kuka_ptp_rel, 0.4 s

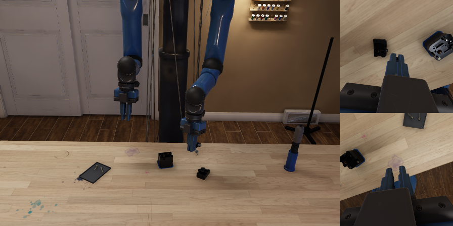R joints -1 -5 119 -3 -102 12, 434 -221 198, 20 -4 -98, -21 -98 0, 14. L joints -20 15 80 -2 -85 -20, 544 58 119, 18 -2 -98, -63 -77 -10, 3. Torso joints 781. Base. Camera 1633 -74 877, -88 3 -48, 2 100 3

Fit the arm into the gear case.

L: PTP_REL {A1 -5.93, A2 5.23, A3 -8.26, A4 -0.97, A5 0.91, A6 32.69}
L: GRIP(0.2)
